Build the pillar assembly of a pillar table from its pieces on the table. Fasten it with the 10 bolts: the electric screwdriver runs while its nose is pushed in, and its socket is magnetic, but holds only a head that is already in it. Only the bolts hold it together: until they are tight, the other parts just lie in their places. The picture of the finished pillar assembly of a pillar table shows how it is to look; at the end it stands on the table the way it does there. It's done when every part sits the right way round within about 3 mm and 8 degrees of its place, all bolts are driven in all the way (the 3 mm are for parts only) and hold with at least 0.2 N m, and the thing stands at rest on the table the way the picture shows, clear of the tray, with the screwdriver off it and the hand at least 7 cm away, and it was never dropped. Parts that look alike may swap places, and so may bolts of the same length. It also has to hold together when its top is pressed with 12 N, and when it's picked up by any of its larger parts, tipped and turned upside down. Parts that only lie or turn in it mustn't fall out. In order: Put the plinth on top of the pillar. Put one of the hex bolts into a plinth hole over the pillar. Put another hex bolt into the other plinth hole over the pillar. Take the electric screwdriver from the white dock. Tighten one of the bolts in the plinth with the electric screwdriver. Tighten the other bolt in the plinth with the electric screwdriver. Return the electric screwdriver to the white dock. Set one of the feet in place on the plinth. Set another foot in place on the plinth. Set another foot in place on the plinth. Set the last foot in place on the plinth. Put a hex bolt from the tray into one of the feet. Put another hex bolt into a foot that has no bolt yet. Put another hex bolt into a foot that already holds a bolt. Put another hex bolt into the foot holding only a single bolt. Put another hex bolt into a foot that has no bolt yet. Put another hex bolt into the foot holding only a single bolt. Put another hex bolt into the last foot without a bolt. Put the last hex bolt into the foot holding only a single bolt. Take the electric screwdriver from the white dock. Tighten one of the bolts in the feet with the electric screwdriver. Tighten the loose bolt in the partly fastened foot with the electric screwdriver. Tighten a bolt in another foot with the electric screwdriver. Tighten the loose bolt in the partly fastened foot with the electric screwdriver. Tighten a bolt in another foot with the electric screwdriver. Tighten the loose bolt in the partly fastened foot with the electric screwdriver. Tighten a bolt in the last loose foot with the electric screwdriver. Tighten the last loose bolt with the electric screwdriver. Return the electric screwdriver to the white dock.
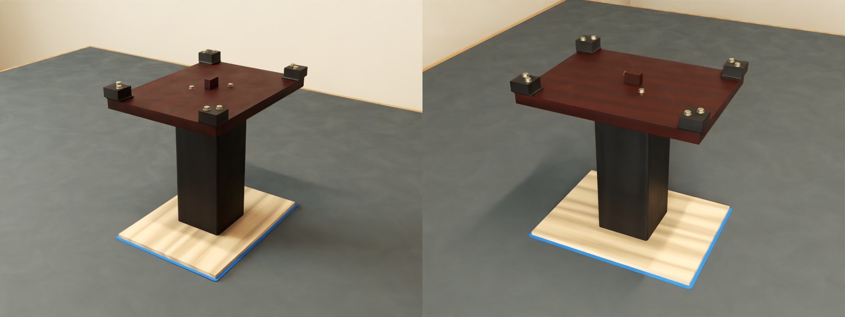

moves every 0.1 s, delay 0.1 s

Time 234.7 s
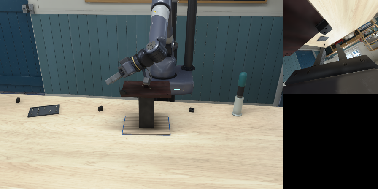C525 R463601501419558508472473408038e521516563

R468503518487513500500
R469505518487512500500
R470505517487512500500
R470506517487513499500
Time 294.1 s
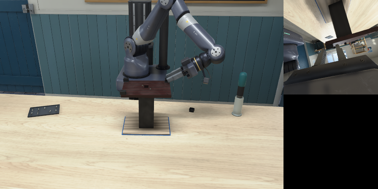C525 R527607524412548502497499400036e532526571

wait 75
R499499501
R500497501
R501494500
R502489500
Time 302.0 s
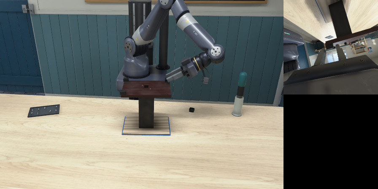C525 R527606524412548502497500400036e531526571

R504486500
R507487501500498500500
R509492503501494500505
R511501505501490499500
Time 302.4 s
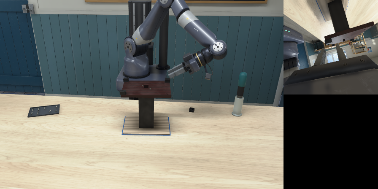C525 R529602524412548501498500400036e531524573

R513509507500488499500
R514517509500485499497
R513522510500483499500
R513524510500483499500
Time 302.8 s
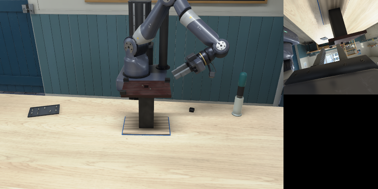C525 R535605527414549486517501401038e534523578

R514524509501483499500
R513524508501483499500
R513525509501482498500
R514524509501482498500
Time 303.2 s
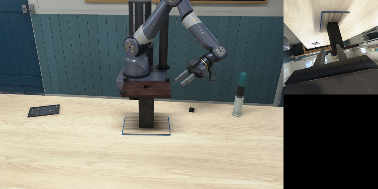C525 R541616531421550464542501409038e539524583

R515523508500483499500
R513522507500483499500
R512522507501483498500
R512523508501483498500
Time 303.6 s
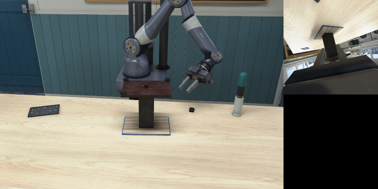C525 R548627534434551445565501424038e544526588

R512523508501482499500
R512522508500482499500
R513522508501483499500
R513523508501484499500
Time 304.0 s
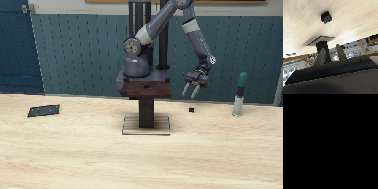C525 R554637538452553430583501444038e549529592

R511521507501486499500
R508518504500490499500
R505514502500494499500
R503510501
